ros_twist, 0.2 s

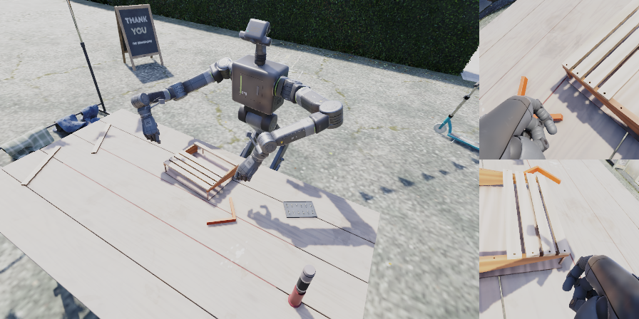R 550 -266 128, -28 2 -96, 59 79 -15, 28, tips 16 17 107, 16 76 107, 6 43 74, -10 40 66, -21 39 60. L 481 261 124, -29 -14 -95, -93 28 25, 22, tips 17 -21 106, 17 -72 108, 6 -44 74, -10 -40 66, -21 -39 60. Base. Camera 1211 713 948, -63 -42 -65, -59 80 5

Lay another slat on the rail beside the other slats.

right_twist: {linear: {x: -0.007, y: 0.011, z: 0.008}, angular: {x: -0.02, y: -0.01, z: 0.00}}
right_gripper: {position: 0.027}
right_thumb: {thumb_x: 0.000, thumb_y: 0.000, thumb_z: 0.000}
right_index: {index_x: 0.000, index_y: 0.000, index_z: 0.000}
right_middle: {middle_x: 0.000, middle_y: 0.000, middle_z: 0.000}
right_ring: {ring_x: 0.000, ring_y: 0.000, ring_z: 0.000}
right_little: {little_x: 0.000, little_y: 0.000, little_z: 0.000}
left_twist: {linear: {x: -0.006, y: 0.012, z: 0.000}, angular: {x: 0.00, y: 0.00, z: 0.00}}
left_gripper: {position: 0.021}
left_thumb: {thumb_x: 0.000, thumb_y: 0.000, thumb_z: 0.000}
left_index: {index_x: 0.000, index_y: 0.000, index_z: 0.000}
left_middle: {middle_x: 0.000, middle_y: 0.000, middle_z: 0.000}
left_ring: {ring_x: 0.000, ring_y: 0.000, ring_z: 0.000}
left_little: {little_x: 0.000, little_y: 0.000, little_z: 0.000}
cmd_vel: {linear: {x: 0.027, y: -0.039}, angular: {z: -0.02}}
